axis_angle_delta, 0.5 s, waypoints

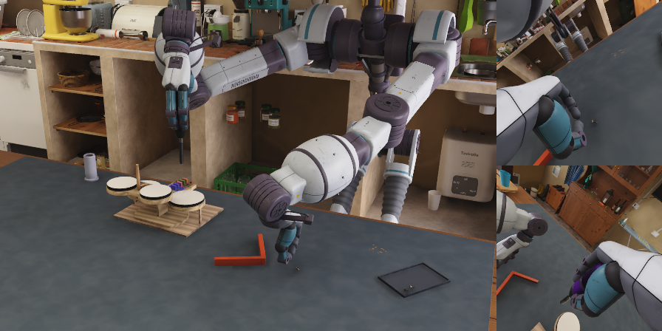R 815 -303 1111, 0 0 -100, 94 34 0, 25, tips 22 36 153, 33 81 155, 9 82 154. L 817 1 789, -3 -1 -100, 99 11 -3, 0, tips 24 -45 133, 27 -72 135, 9 -55 93. Base. Camera 2017 472 1547, -84 -41 -37, -44 90 0

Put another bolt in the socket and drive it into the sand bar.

right position: -0.1 0.1 0.2; rotation: 0.65 0.75 0.15 0.8; gripper: 1.1; thumb: 0.1 2.6 -0.9; index: -0.1 -0.9 -0.2; middle: 0.0 -1.5 -0.6
left position: -0.1 0.2 -0.2; rotation: 0.82 0.03 -0.57 2.9; thumb: 0.0 0.0 0.0; index: 0.0 0.1 0.0; middle: 0.0 0.0 0.0
base: 0.0 0.0 0.0
